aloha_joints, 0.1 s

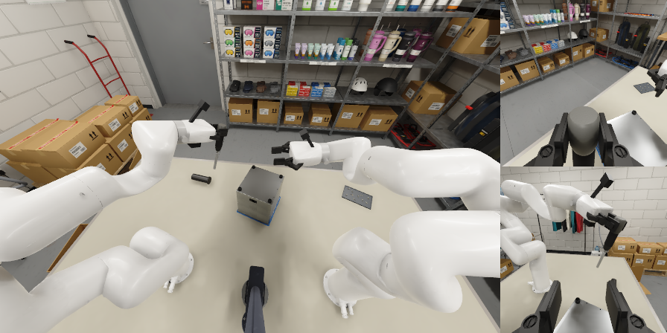R joints -41 -19 42 139 93 103 -125, 391 -46 1135, -14 99 -5, 99 14 0, 55. L joints 18 -48 -4 151 63 26 -73, 451 191 1191, 69 -62 -38, -66 -75 1, 34. Camera -81 9 1568, 68 8 -73, 11 -99 0
[0.322, -0.838, -0.065, 2.631, 1.093, 0.446, -1.269, 0.38, -0.721, -0.338, 0.739, 2.421, 1.621, 1.794, -2.181, 0.62]

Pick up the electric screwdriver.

[0.454, -0.896, -0.146, 2.670, 1.211, 0.490, -1.447, 0.22, -0.721, -0.339, 0.739, 2.422, 1.622, 1.794, -2.180, 0.62]
